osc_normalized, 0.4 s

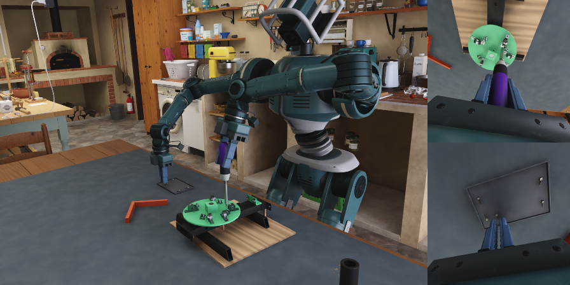R 391 -430 29, 0 0 -100, 9 100 0, 7. L 469 51 244, 34 -6 -94, 18 98 0, 29. Base. Camera 1094 800 584, -60 -75 -28, -77 63 -5

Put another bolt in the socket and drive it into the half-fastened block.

[-0.006, 0.007, -0.052, 0.000, 0.000, 0.208, 0.84, 0.002, -0.007, -0.058, 0.000, 0.000, 0.000, 1.00, 0.000, 0.000, 0.000]
